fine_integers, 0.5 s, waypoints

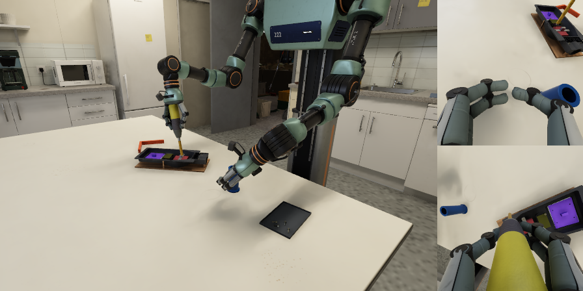R 536 -223 958, 3 23 -97, 34 -92 -21, 28, tips 0 -22 145, 12 24 146, -12 21 146. L 559 95 846, 29 -65 -70, -87 -49 10, 5, tips 0 11 129, 12 -11 131, -12 -10 131. Base. Camera 996 618 1221, -59 -73 -35, -78 63 0
53555,-22345,95822,-28711,-4988,-1055,2751,0,-2228,14544,1152,2364,14605,-1152,2101,14609,55851,9536,84646,22125,-12347,8456,472,0,1131,12946,1151,-1091,13069,-1152,-1011,13082,0,0,0

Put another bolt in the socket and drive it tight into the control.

51162,-31692,95328,-30457,-8132,-560,1281,0,228,13467,1151,204,13845,-1151,463,14010,55142,11279,83929,20447,-17380,8826,480,0,1081,12946,1152,-1079,13075,-1151,-1023,13076,-10,20,-1
